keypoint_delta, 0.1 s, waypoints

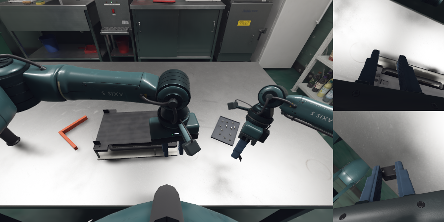R 231 466 286, -29 91 -28, 53 40 75, 23. L 19 390 244, 3 100 -1, -99 3 -15, 31. Base. Head 0 44. Camera 1332, 0 69 72, 100 0 0

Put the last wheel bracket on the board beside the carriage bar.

R483492526461473495473482459 L477483519533503476528492515 B500500500 E501498
